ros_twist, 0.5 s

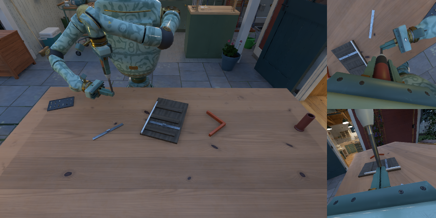R 447 -76 154, 27 96 -10, 96 -27 0, 2. L 449 -69 300, 0 0 -100, -80 -60 0, 32. Base. Camera 1119 200 690, -72 0 -69, -1 100 1

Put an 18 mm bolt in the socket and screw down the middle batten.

right_twist: {linear: {x: 0.000, y: 0.000, z: 0.000}, angular: {x: 0.00, y: 0.00, z: 0.00}}
right_gripper: {position: 0.000}
left_twist: {linear: {x: 0.000, y: 0.005, z: 0.000}, angular: {x: 0.00, y: 0.01, z: 0.55}}
left_gripper: {position: 0.022}
cmd_vel: {linear: {x: 0.000, y: 0.000}, angular: {z: 0.000}}
